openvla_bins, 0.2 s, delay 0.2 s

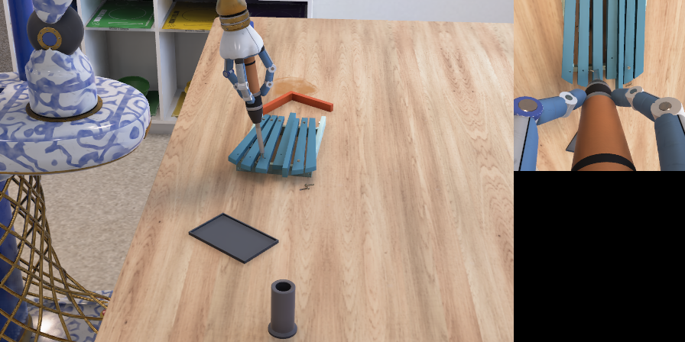R -10 -162 1788, 21 87 45, 74 16 -65, 29, tips 0 -24 145, 20 11 145, -18 10 145. Base. Camera 903, 0 -88 -48

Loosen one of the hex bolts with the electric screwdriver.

129 130 129 128 128 128 25 128 127 129 129 128 129 128 128 128 128 128 128
